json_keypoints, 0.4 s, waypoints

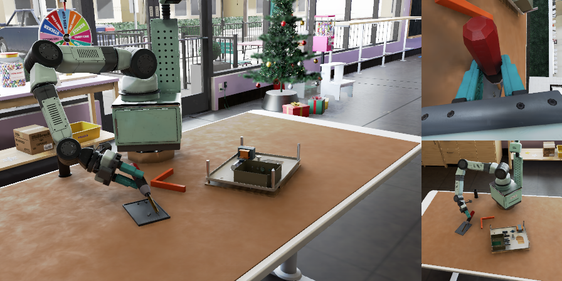R 420 -5 68, 3 90 -43, 16 42 89, 31. Camera 1654 178 572, -95 4 -30, 5 100 -2
{"arm": {"points": [415.5, -112.8, 120.1, 415.4, -15.5, 45.4, 423.7, 6.0, 90.7]}}

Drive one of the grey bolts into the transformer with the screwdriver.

{"arm": {"points": [400.8, -120.7, 127.1, 403.0, -16.6, 66.5, 406.2, -8.2, 84.3]}}
